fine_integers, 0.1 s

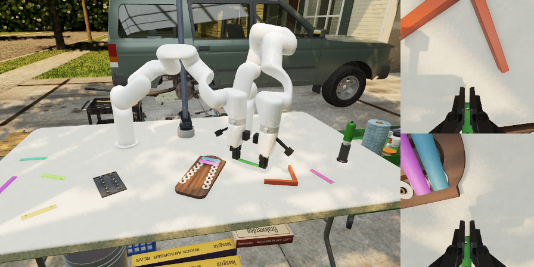R 370 185 819, 3 2 -100, -71 70 0, 7. L 462 277 819, -2 -3 -100, 72 -70 1, 7. Camera 1308 -144 1360, -90 16 -41, 17 99 0
37013,18483,81906,-12050,28654,202,723,46219,27661,81893,28769,12157,-441,695

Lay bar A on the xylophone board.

37032,15830,83204,-12483,28285,363,862,45145,24425,82593,28560,12668,-739,847
